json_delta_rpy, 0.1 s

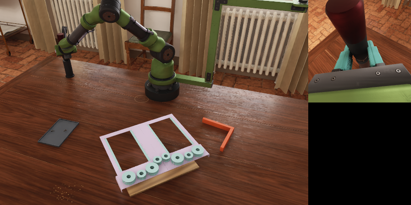R 16 -530 902, -59 -63 -51, -73 68 0, 38. Camera 1028 359 1478, -76 -30 -58, -35 93 -1

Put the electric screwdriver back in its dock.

{"arm": {"grip": 0.66}}
